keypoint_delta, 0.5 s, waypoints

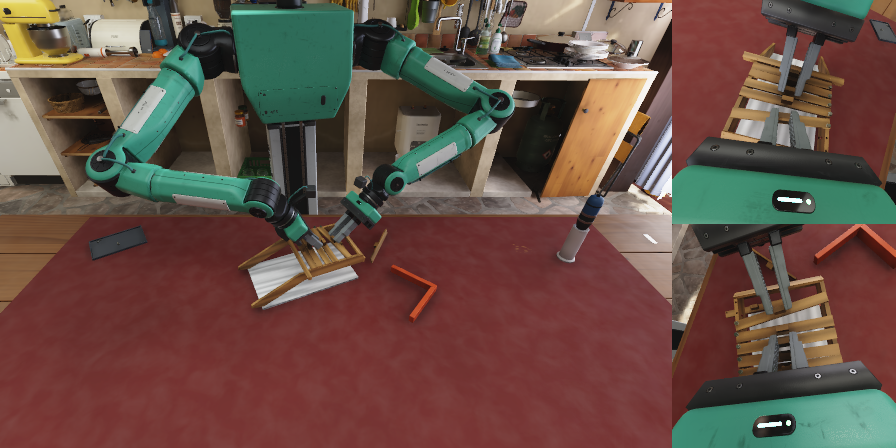R -50 601 729, 54 81 24, 41 0 -91, 17. L 5 601 755, -68 61 -41, -51 0 86, 17. Base. Camera 700, 0 60 80, 100 -1 0

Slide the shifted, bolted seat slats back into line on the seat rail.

R500507503504501490496502506 L498502491502500501482500527 B500500500
